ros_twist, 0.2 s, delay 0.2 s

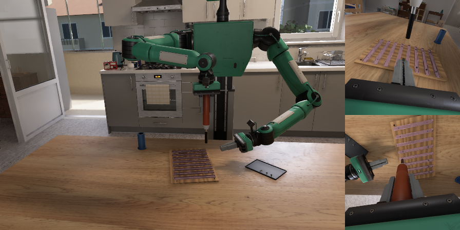R 552 -75 269, -1 0 -100, 20 -98 0, 29. L 536 3 80, 28 -94 -21, -96 -29 0, 2. Base. Camera 1617 -32 606, -93 -17 -32, -16 99 -4

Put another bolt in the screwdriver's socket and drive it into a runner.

right_twist: {linear: {x: -0.029, y: 0.091, z: -0.033}, angular: {x: 0.00, y: 0.00, z: 0.00}}
right_gripper: {position: 0.000}
left_twist: {linear: {x: 0.000, y: 0.002, z: 0.000}, angular: {x: 0.00, y: 0.00, z: 0.00}}
left_gripper: {position: 0.000}
cmd_vel: {linear: {x: 0.000, y: 0.000}, angular: {z: 0.00}}
